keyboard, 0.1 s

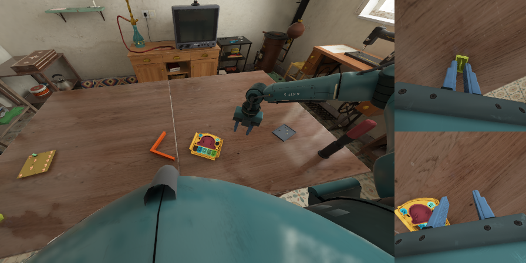R 214 489 405, 0 100 -1, 93 0 -36, 48. L -730 552 51, 0 100 -1, 80 0 -60, 14. Base. Camera 577, 0 77 63, 100 0 0

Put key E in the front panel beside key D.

L> x5
